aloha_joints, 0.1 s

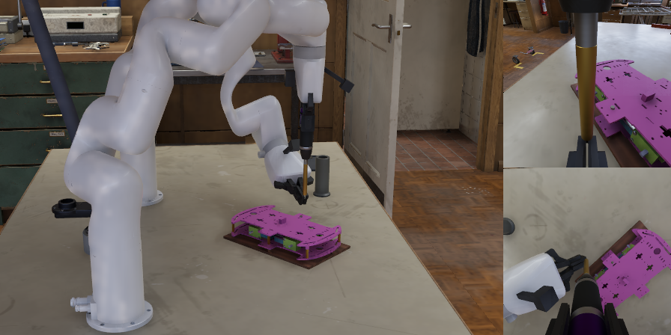R joints 35 27 14 74 -6 81 51, 482 99 274, -1 0 -100, -4 -100 0, 31. L joints 20 18 -16 142 102 65 -157, 473 125 74, 26 -87 -41, -96 -28 0, 2. Camera 208 -1636 709, 8 95 -30, 100 -8 0
[0.354, 0.311, -0.283, 2.483, 1.782, 1.126, -2.736, 0.02, 0.611, 0.474, 0.252, 1.288, -0.110, 1.407, 0.890, 0.35]

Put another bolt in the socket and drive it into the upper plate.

[0.354, 0.311, -0.283, 2.483, 1.782, 1.126, -2.736, 0.00, 0.620, 0.479, 0.246, 1.275, -0.113, 1.419, 0.923, 0.21]
